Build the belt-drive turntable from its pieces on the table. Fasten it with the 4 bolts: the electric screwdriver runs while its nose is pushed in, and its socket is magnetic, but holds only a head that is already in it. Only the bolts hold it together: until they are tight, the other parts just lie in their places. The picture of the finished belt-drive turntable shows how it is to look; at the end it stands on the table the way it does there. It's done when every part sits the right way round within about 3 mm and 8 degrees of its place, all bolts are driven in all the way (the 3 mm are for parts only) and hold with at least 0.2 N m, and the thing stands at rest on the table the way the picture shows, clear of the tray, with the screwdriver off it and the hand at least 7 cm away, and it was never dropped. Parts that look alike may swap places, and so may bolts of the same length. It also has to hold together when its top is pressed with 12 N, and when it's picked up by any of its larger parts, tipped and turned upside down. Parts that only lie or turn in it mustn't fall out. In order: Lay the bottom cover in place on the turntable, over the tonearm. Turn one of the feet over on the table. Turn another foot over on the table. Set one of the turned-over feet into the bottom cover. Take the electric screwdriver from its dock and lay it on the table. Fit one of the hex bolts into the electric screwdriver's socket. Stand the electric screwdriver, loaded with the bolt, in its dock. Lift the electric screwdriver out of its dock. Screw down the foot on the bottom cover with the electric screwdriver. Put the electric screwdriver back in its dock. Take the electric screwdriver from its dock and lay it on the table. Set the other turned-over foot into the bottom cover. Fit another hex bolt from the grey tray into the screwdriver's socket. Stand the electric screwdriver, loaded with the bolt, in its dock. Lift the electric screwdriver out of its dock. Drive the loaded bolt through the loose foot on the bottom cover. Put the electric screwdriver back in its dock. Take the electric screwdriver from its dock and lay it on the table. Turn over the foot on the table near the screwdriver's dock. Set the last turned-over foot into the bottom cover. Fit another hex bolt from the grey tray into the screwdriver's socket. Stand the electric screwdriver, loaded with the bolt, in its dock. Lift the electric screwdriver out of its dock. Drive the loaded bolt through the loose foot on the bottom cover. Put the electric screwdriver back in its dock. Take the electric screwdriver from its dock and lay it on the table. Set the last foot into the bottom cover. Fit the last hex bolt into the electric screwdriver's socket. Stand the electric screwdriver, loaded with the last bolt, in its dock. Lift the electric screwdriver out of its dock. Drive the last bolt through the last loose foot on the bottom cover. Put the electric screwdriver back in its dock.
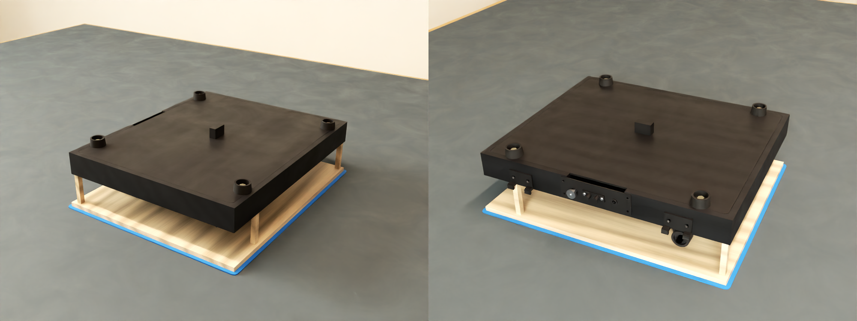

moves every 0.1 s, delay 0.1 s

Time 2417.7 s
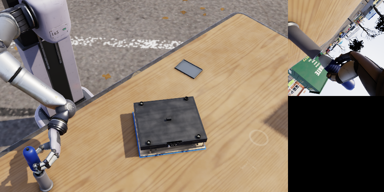C550 R418713361422514439561500421030t513520604i518563606m504563605r490562602e383658429

hold
hold
hold
hold
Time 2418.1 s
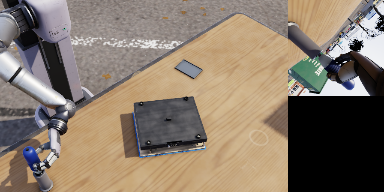C550 R418713361422514439561500421030t513520604i518563606m504563605r490563603e383658429

hold
hold
hold
hold
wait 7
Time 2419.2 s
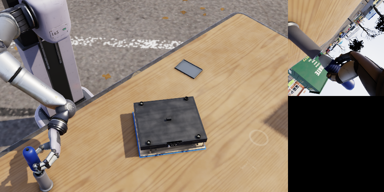C550 R418713361422514439561500421030t513520604i518563606m504563605r490563603e383658429

hold
hold
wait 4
R501499501
R502500501
